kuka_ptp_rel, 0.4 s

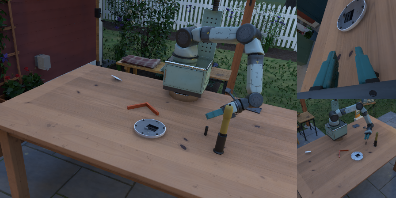R joints -70 72 -22 88 -39 67 4, 397 218 109, 46 -80 -38, -81 -20 -55, 32. Camera 1514 309 696, -84 -31 -44, -38 92 8

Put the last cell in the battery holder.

PTP_REL {A1 0.09, A2 9.34, A3 5.32, A4 -13.98, A5 -3.97, A6 16.59, A7 -25.46}
